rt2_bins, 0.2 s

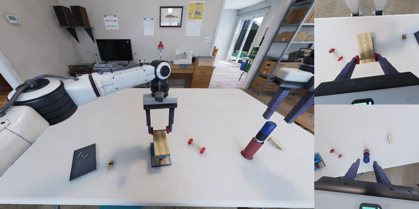R 455 -439 244, 0 0 -100, -35 -94 0, 52. L 496 -13 139, -10 -2 -99, -11 99 0, 81. Base. Camera 159 0 489, 84 0 -54, 0 -100 0

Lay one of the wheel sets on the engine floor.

0 128 128 128 128 128 128 151 128 129 126 128 128 128 113 128 128 128
